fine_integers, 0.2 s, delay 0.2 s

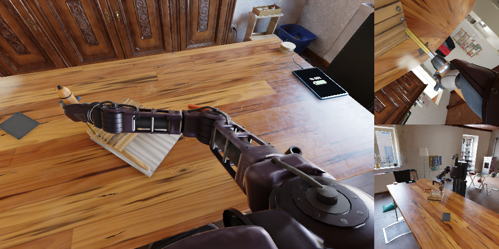R 611 135 196, 100 6 -8, -7 98 -19, 0, tips 16 59 95, 18 62 105, 4 35 103, -10 47 101, -23 58 92. Base. Head -24 53. Camera 119 -31 578, 55 -24 -80, -41 -91 0
61097,13453,19600,-2072,16339,-1060,0,1591,5873,9495,1806,6197,10460,418,3495,10261,-1013,4664,10070,-2277,5789,9170,0,0,0,-4190,9263

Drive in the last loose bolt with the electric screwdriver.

60896,13411,19732,-2078,16373,-1056,0,1939,8365,7147,1775,4612,10087,431,2889,9937,-1012,4651,10065,-2256,5804,9171,0,6,0,-4188,9263
